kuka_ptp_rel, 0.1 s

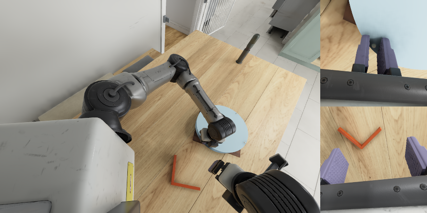R joints 84 14 -78 123 81 -98 67, 362 38 274, 13 11 -98, 64 -77 0, 94. L joints 58 49 -82 119 64 -86 150, 412 207 63, 0 0 -100, 99 -16 0, 16. Torso joints 554. Base. Camera 165 66 686, 4 49 -87, 100 -8 0

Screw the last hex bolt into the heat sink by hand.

L: GRIP(0.4)
